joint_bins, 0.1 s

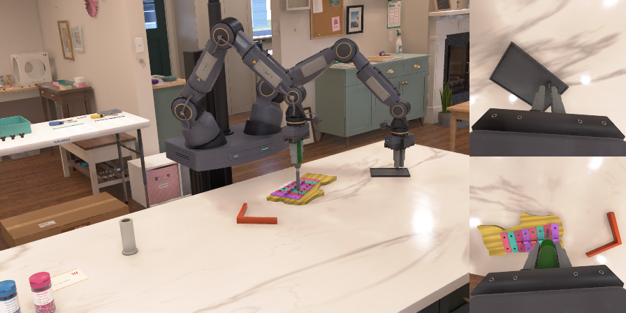R joints -35 48 -11 96 -13 47 17, 448 -1 914, -1 0 -100, 35 -94 0, 29. L joints 29 52 -9 73 -14 44 -36, 498 484 792, 1 -1 -100, 20 98 -1, 12. Torso joints 540. Base. Camera 1759 -1112 1434, -80 52 -28, 56 83 -7

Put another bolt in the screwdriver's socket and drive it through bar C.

128 129 128 128 128 127 128 0 128 128 128 128 128 128 128 27 128 128 128 128
